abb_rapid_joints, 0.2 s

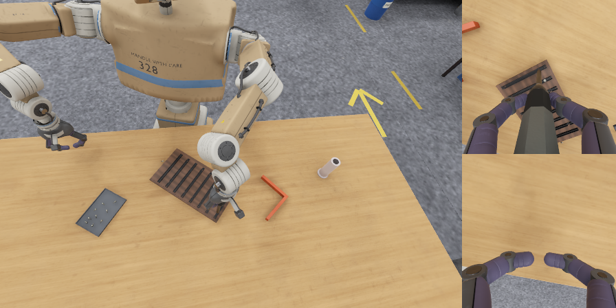R joints 115 42 -117 114 -73 11 -137, 369 -299 850, -1 0 -100, 44 -90 -1, 11, tips 0 -14 130, 0 14 131. L joints 118 7 -139 53 -70 50 -97, 510 256 921, -6 -3 -100, 64 -77 -2, 23, tips 0 19 145, 0 -20 146. Torso joints 418. Base. Camera 748 227 1637, -50 5 -86, -11 99 12
T_ROB_R: MoveAbsJ [115.4,42.1,-117.3,113.5,-72.7,11.1,-137.3], vmax, fine, tool0;
T_ROB_R: g_MoveTo 11.5;
T_ROB_R: Set_thumb [0.0,-14.3,130.1];
T_ROB_R: Set_index [0.0,13.8,130.8];
T_ROB_L: MoveAbsJ [118.3,7.5,-138.6,53.4,-69.9,49.8,-97.3], vmax, fine, tool0;
T_ROB_L: g_MoveTo 22.6;
T_ROB_L: Set_thumb [0.0,18.9,145.4];
T_ROB_L: Set_index [0.0,-20.3,146.0];
Set_torso [417.9];
Set_base [0.0,0.0,0.0];

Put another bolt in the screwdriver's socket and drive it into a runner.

T_ROB_R: g_MoveTo 12.0;
T_ROB_R: Set_thumb [0.0,-14.2,130.5];
T_ROB_R: Set_index [0.0,13.3,130.5];
T_ROB_L: MoveAbsJ [117.6,7.7,-138.4,53.4,-69.3,49.1,-97.1], vmax, fine, tool0;
T_ROB_L: g_MoveTo 8.0;
T_ROB_L: Set_thumb [0.0,-4.1,134.5];
T_ROB_L: Set_index [0.0,13.7,129.0];
Set_base [0.0,-0.2,0.0];
